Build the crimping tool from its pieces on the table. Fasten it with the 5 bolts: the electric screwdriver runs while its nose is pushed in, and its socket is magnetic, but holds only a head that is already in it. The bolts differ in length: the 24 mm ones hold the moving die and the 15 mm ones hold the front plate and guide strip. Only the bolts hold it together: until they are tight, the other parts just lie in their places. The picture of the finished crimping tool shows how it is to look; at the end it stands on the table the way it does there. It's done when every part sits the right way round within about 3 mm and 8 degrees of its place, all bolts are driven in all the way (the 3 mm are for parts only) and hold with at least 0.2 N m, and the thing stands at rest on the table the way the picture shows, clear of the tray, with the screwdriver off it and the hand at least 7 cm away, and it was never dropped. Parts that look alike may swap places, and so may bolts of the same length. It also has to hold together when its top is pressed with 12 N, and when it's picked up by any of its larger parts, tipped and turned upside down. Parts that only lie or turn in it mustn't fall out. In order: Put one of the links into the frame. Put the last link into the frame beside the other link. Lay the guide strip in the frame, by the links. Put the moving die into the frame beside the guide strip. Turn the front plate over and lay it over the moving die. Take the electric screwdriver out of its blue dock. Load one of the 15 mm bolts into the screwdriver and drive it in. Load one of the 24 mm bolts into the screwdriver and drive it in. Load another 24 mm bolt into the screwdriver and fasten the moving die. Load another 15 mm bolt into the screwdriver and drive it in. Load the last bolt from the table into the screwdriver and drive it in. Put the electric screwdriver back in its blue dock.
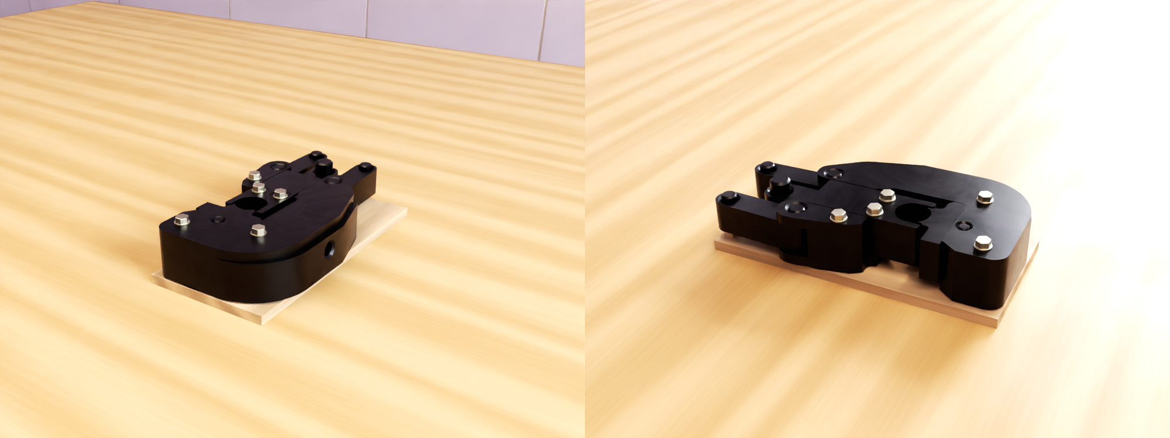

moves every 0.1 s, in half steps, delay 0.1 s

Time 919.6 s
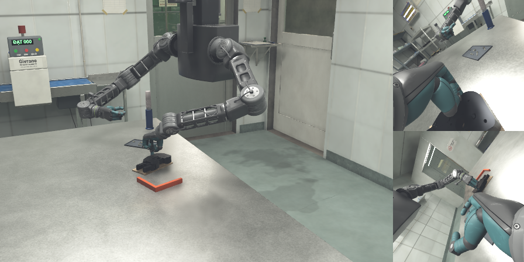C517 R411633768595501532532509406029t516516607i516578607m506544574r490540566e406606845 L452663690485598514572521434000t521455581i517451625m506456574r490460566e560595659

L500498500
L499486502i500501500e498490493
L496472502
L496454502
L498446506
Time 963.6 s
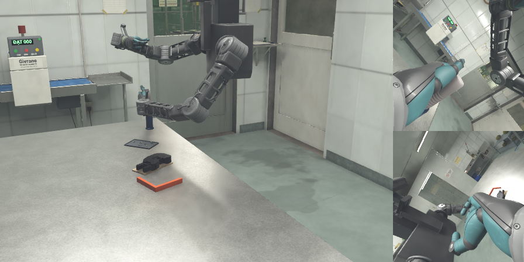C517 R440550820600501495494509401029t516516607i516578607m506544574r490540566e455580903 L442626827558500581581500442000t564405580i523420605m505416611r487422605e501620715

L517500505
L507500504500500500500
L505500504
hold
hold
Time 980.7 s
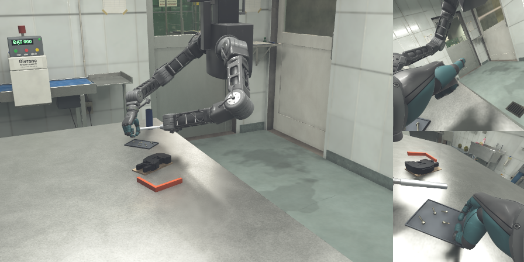C517 R423666757525596488455500411001t517535606i518559608m507544574r490540566e454606869 L481660752516586549511547413000t566405579i522455583m505457578r488458575e546602667

hold
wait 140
R507504492499500502500
R517510483497498503500e501504496
R526518480495494503500
R524526481493494505500
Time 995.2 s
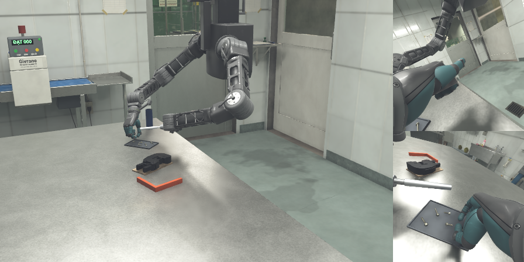C517 R426667755524596487456498410001t517535606i518559608m507544574r490540566e454607868 L481660752516586549512547413000t566405579i522455583m505457578r488458575e546602667

R519530487
R508528494497498500500
R501518498
R500506500500500500500
hold
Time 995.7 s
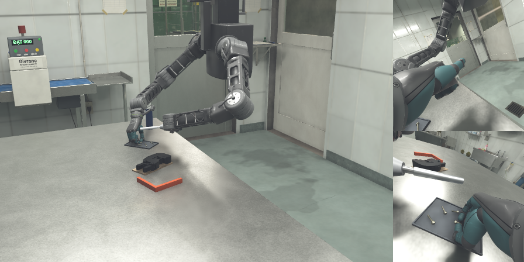C517 R429673753523596484458495409001t518535606i518559608m507544574r490540566e456610866 L481660752516586549512547413000t566405579i522455583m505457578r488458575e546602667

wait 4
R500502500
R500504500
Rt500499501
R500504500
hold
hold
Rt500500501i500499499
Rt500503499i501497498m500500499r500500499
R500502500t500505498i501495498m500500497r500500497
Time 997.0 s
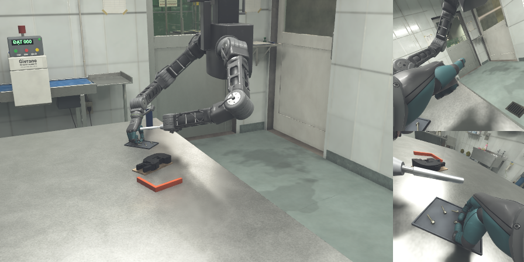C517 R429673753523596485458495409001t518535606i518559608m507544574r490540566e456610866 L481660752516586549512547413000t566405579i522455583m505457578r488458575e546602667

hold
Rt500503499i500497499m500500497r500500497
Rt500502499i500498499m500500497r500500497
R500502500m500500497
R500504500t500502499i500497499m500500497r500500497
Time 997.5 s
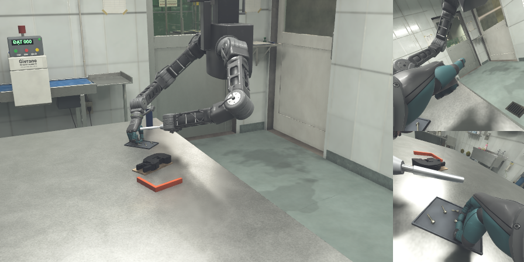C517 R429674753523596485458495409000t518539604i519554606m507544570r490541562e456610866 L481660752516586549512547413000t566405579i522455583m505457578r488458575e546602667

R500504500t500502500i500498500m500500497
Rt500501500m500500497r500501497
Rt500502500i500498499m500500497
Rt500503500m500500497r500501498
Ri501497499m500501498r500501498
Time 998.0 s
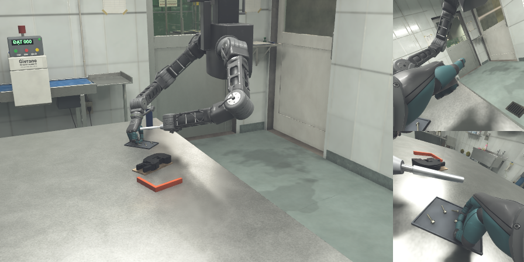C517 R429674753523596484458495409000t518539604i519554606m507544565r490541558e456610866 L481660752516586549512547413000t566405579i522455583m505457578r488458575e546602667

hold
Rt500503499m500501499r500501499
R501502498i500496498
hold
hold
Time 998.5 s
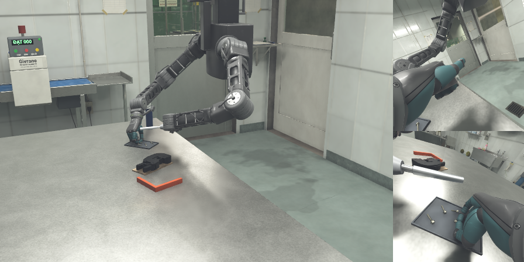C517 R429674753523596484458495409000t518540605i519554607m507545563r490543556e456610866 L481660752516586549512547413000t566405579i522455583m505457578r488458575e546602667

hold
hold
hold
Re549546490
hold
Rt500504499
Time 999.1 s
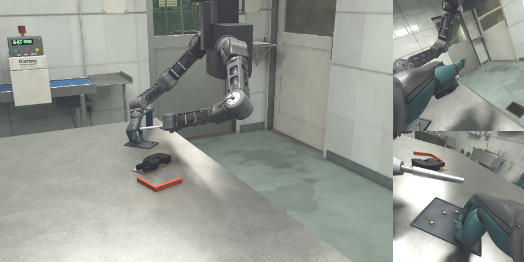C517 R429674752523596484458495409000t518540605i519554607m507545563r490543556e462616864 L481660752516586548512547413000t566405579i522455583m505457578r488458575e546602667

hold
R497502503
hold
R502494501t500503499
R502476501
